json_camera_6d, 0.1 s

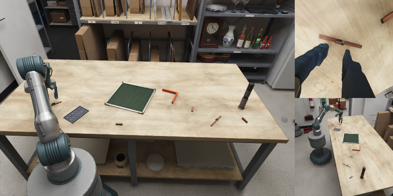R -728 6 1364, -14 83 54, -78 24 -57, 39. Base. Camera 926, 1 -77 -63
{"arm": {"position": [-0.728, 0.006, 1.364], "rotation": [0.609, 0.498, -0.617, -0.781, 0.244, -0.575], "gripper": 0.039}, "base": [0.000, 0.000, 0.000]}

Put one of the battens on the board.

{"arm": {"position": [-0.729, 0.007, 1.367], "rotation": [0.608, 0.502, -0.615, -0.782, 0.242, -0.575], "gripper": 0.039}, "base": [0.000, 0.000, 0.000]}
